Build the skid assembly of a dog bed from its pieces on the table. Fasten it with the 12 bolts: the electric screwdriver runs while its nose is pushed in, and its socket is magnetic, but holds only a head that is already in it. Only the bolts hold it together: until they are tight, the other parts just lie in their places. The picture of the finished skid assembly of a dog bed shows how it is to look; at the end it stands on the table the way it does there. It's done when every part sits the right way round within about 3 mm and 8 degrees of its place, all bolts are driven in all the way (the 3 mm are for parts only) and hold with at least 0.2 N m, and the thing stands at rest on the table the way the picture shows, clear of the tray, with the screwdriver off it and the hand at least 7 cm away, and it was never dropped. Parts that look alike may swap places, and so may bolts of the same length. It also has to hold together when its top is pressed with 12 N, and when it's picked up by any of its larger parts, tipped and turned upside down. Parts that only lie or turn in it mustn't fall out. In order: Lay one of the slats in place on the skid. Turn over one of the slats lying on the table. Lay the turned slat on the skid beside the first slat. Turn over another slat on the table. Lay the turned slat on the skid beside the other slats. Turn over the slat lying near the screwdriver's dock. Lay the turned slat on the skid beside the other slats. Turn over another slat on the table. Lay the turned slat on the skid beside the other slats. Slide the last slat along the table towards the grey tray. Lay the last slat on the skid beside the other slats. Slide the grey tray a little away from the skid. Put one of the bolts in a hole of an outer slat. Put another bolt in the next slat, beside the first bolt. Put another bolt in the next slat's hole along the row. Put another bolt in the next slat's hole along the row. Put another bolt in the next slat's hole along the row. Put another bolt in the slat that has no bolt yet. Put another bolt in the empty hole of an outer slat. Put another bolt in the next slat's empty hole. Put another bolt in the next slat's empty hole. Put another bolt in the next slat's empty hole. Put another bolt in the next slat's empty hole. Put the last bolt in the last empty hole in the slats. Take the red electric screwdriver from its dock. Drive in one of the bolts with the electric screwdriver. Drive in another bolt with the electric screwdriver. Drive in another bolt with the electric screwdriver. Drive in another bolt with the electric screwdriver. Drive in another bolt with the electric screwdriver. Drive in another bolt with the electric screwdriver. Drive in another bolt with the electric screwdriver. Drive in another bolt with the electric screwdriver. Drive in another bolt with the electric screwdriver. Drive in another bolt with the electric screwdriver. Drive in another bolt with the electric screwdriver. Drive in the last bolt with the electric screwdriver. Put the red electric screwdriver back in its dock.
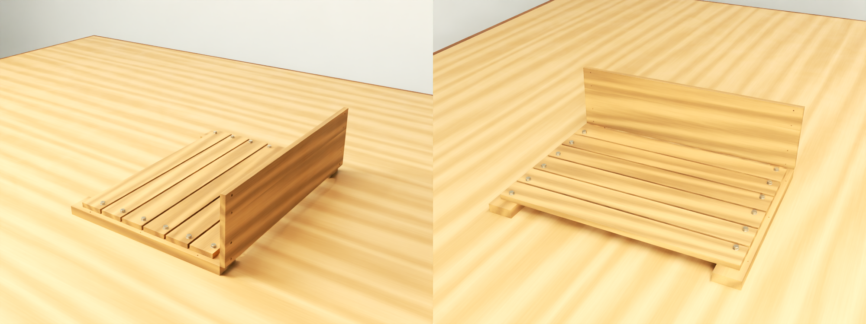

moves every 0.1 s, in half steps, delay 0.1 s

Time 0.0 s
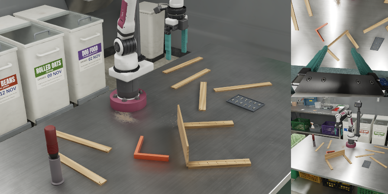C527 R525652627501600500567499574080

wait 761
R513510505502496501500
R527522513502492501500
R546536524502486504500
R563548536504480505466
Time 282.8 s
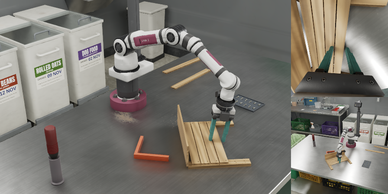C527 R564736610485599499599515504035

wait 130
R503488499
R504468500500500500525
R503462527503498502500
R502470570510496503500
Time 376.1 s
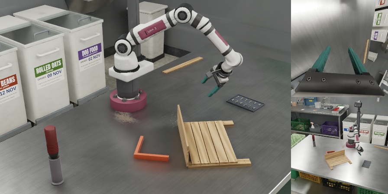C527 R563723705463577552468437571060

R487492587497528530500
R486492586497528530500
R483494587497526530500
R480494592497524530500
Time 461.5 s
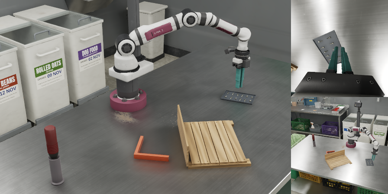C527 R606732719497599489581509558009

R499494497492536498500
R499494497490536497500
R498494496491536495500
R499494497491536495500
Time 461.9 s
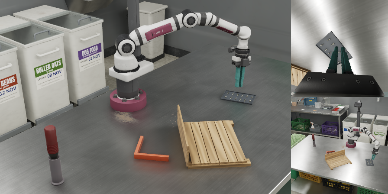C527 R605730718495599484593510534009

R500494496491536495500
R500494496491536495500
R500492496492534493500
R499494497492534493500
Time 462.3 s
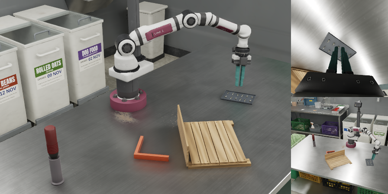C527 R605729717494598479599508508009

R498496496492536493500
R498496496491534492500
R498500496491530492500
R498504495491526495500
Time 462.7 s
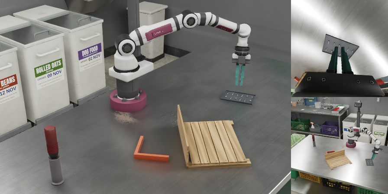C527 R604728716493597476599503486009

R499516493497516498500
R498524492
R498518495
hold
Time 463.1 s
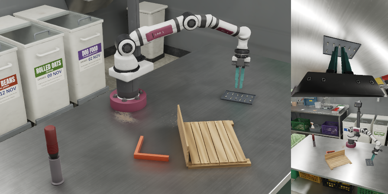C527 R604731715492596473596501473009

R500502500
hold
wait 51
R500502500
R499510497500502500500
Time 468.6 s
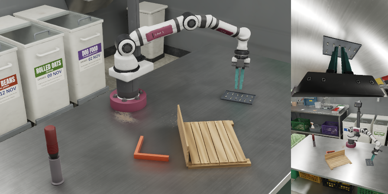C527 R604732715492596473596501474009

R499518493
R499524490498502499500
R498526492
R498520495
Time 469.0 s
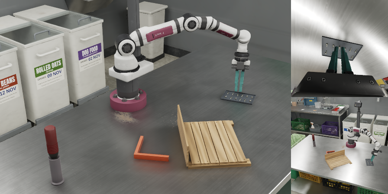C527 R603734714492596473596501473009

R499514497500500500491
hold
hold
R500500500
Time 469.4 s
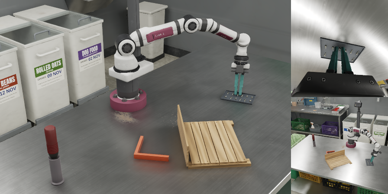C527 R603738713492596473596500472007

hold
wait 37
R501490498
R499472497499498502500
R494468483497490505500
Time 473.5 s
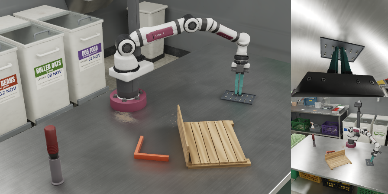C527 R603737712492596473596500472006

R487478463494480510500
R479490447493472517500
R475494442491468520500
R473496441492468523500
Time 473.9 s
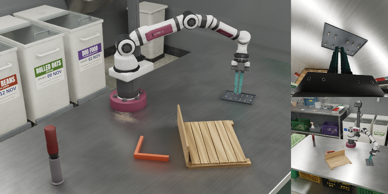C527 R600733704489594468599507488006

R473496439492468523500
R473496439492466523500
R474496440493466524500
R474494440495468525500
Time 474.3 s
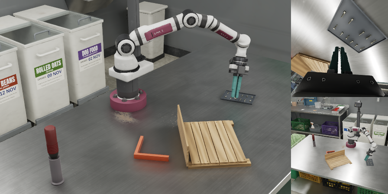C527 R595732692483590460597523511006

R473494439495470525500
R472496440495470525500
R473496441497468526500
R474496440496468528500
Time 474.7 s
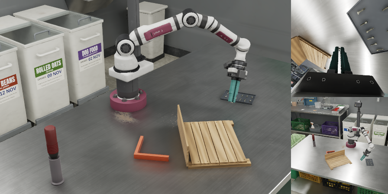C527 R590731680478586453586539531006

R474494440496470528500
R473496439499472527500
R473496439500472528500
R473496439501472531500
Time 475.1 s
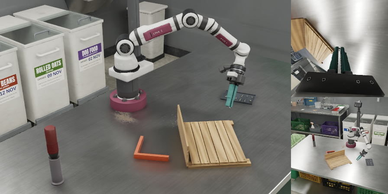C527 R584730667473581448569555548006

R474494440501472531500
R473494441502472529500
R472496440502472529500
R473496439502474529500
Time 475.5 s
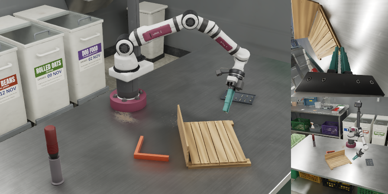C527 R579729655468576443544565561006

R473496439504474530500
R473494439506474531500
R473494439506474531500
R474494437505476532500
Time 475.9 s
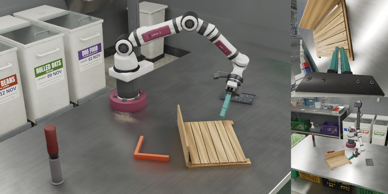C527 R573729643464571440521569569006

R474496437506476531500
R472496436507476532500
R471494438507476532500
R474494437507478532500
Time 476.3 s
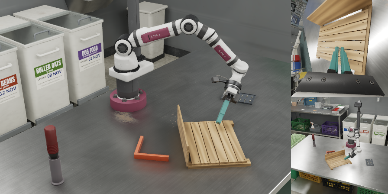C527 R567728628458565436489566575006

R472496436507478532500
R473496434509478533500
R473494434510478531500
R473494434510480531500
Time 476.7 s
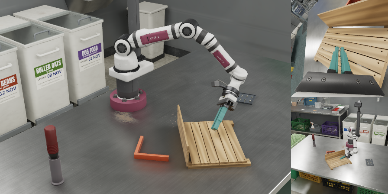C527 R560727615454559434463554575006

R471496433509480533500
R471496433509480533500
R472494431511480534500
R472494431511480534500
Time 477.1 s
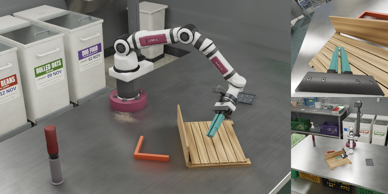C527 R554726601450554432441537572006

R470494430512480532500
R469496432512482532500
R469498432511482534500
R471504438509486528500
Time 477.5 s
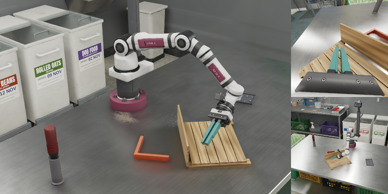C527 R547725587447548430426514566006

R471514447506488522500
R476522461504492514500
R486526476
R495520488
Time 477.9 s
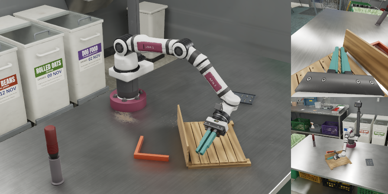C527 R541728577445544429421500561006

hold
hold
hold
R500500500
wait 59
R500502500
R500506500498500499500
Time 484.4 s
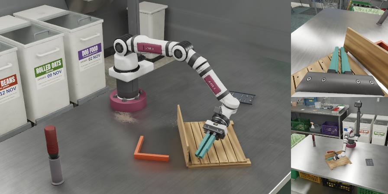C527 R541730576446544428420500560006

R500508500
R500508500
R500506500
R500506500
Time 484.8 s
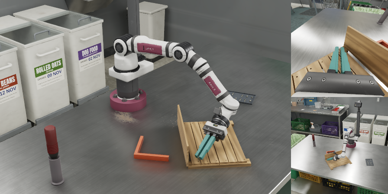C527 R541731576446543428420501560006

R500506500
R500506500
R500506500
R500506500
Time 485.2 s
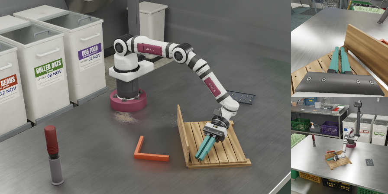C527 R541733576446543428420501560006

R500504500
hold
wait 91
R500500500500500500514
R500500500500500500504
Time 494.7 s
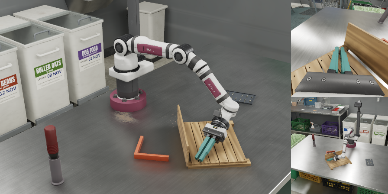C527 R541734576446544428420501560006

R502492504
R508476514
R520470534508500498500
R534482565520498493500
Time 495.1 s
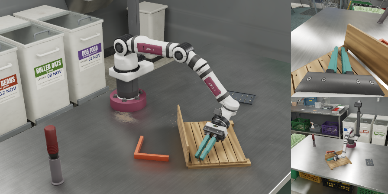C527 R541731577446544428420501560010

R544494589531498490500
R546500602535496490500
R545502608538496489500
R545504611538496485500
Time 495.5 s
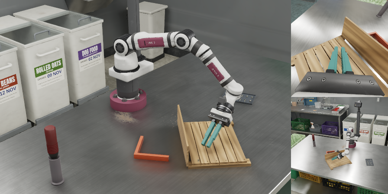C527 R550729594451559436419495558010

R545504611539496483500
R545504611537496484500
R545504611537496484500
R548504610538496482500
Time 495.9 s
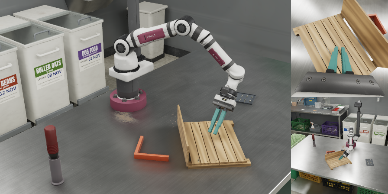C527 R559729617460578452415490552010

R548502610537496480500
R548502610537496480500
R550500611535496479500
R549500613534496480500
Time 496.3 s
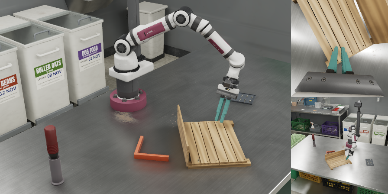C527 R569730640473592471412489547010

R549500613534496480500
R551498612534498480500
R551496612532498479500
R551496612532498479500
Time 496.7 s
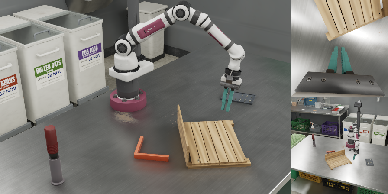C527 R578729660485598490410491542010

R551496614531498478500
R551494614531498478500
R547494607530498480500
R544498596527500481500
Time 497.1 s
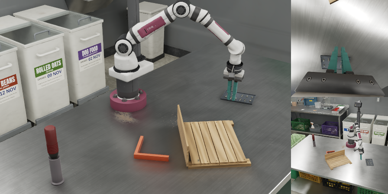C527 R590728687501599513408496539010

R535508575520500486500
R524520543511500493500
R511524518
hold
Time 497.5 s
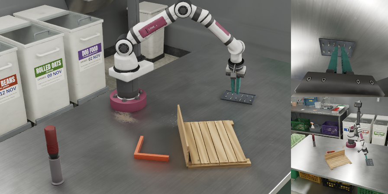C527 R597729702510596525408499539010

R501504503
hold
hold
hold
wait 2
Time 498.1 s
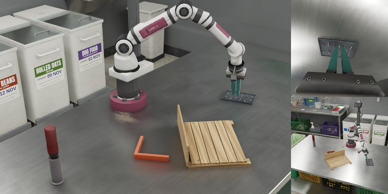C527 R597731703510596526408499539010

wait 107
R500502500
R501506503
R501512503
R502518505500498500500
R503522506501496498500
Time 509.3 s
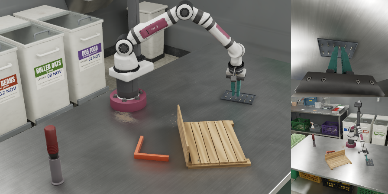C527 R598733703510596526408499539010

R502522508
R502520505
R501516503
R502510501500500500490
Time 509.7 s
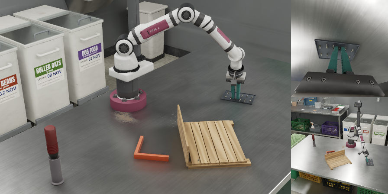C527 R598737705510596527407500537010

hold
hold
hold
hold
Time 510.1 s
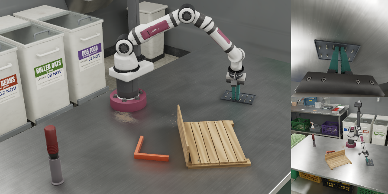C527 R598738705510596527407500537006

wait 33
R500500500
R499484497
R498468492499500502500
R487468463493500505500
R473478430482498511500
R463486403476498514500
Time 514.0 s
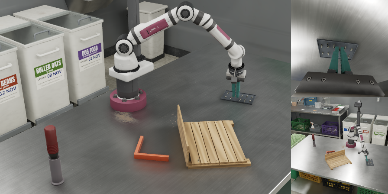C527 R597733702509596525407499537006

R460490392472498516500
R458490387470500517500
R457490389468500516500
R457488389468500516500
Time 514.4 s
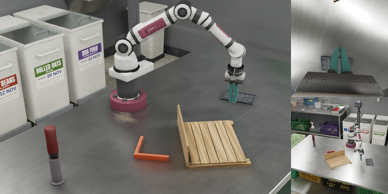C527 R589731680499600508407497536006

R457488386467502518500
R457486386467502518500
R458486387465502517500
R458486387465502517500
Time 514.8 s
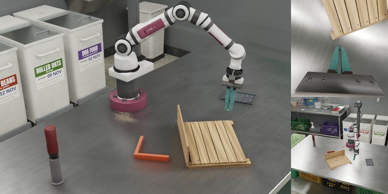C527 R580728657488598487408494538006

R458486387464504519500
R458484387462504518500
R458482387462504518500
R460480388463504516500
